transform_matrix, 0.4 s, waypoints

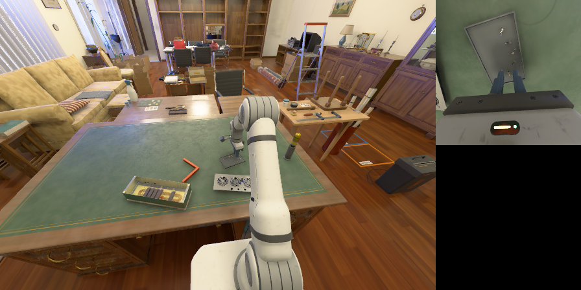R 659 -60 37, 2 -6 -100, 99 14 1, 19. Base. Camera 7 140 709, 74 -9 -66, -12 -99 0
matrix: -0.136 0.991 0.015 0.659 0.989 0.136 -0.064 -0.060 -0.065 0.006 -0.998 0.037; gripper: 0.019
base: 0.000 0.000 0.000

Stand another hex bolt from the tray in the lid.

matrix: -0.179 0.984 0.018 0.660 0.982 0.180 -0.063 -0.061 -0.065 0.006 -0.998 0.025; gripper: 0.014
